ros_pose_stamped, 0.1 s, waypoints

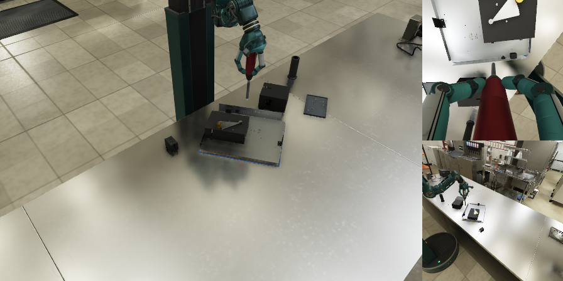R 439 -162 252, -1 0 -100, -100 4 1, 28, tips 0 -21 151, 21 12 152, -20 11 151. Base. Camera 1154 -1002 932, -54 48 -69, 67 74 0
pose: {position: {x: 0.4388, y: -0.1621, z: 0.2522}, orientation: {x: 0.694, y: -0.720, z: -0.001, w: 0.004}}
gripper: {position: 0.0283}
thumb: {thumb_x: 0.0000, thumb_y: -0.0208, thumb_z: 0.1512}
index: {index_x: 0.0208, index_y: 0.0120, index_z: 0.1519}
middle: {middle_x: -0.0195, middle_y: 0.0113, middle_z: 0.1513}
base: {forward: 0.0000, left: 0.0000, turn_left: 0.000}

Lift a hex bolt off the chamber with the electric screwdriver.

pose: {position: {x: 0.4388, y: -0.1744, z: 0.2551}, orientation: {x: 0.685, y: -0.728, z: 0.001, w: 0.005}}
gripper: {position: 0.0134}
thumb: {thumb_x: 0.0000, thumb_y: -0.0047, thumb_z: 0.1432}
index: {index_x: -0.0171, index_y: -0.0010, index_z: 0.1275}
middle: {middle_x: 0.0184, middle_y: 0.0023, middle_z: 0.1283}
base: {forward: 0.0004, left: 0.0000, turn_left: 0.001}
